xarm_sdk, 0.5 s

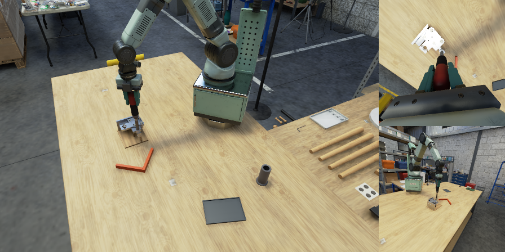R 308 -328 238, 0 0 -100, -26 97 0, 32. Camera 1030 166 841, -71 -24 -66, -32 95 1
arm.set_servo_cartesian([307.9, -328.3, 237.9, 180.0, 0.2, -165.1])
arm.set_gripper_position(285)

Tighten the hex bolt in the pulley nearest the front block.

arm.set_servo_cartesian([308.1, -328.3, 231.8, 180.1, 0.0, -165.2])
arm.set_gripper_position(0)
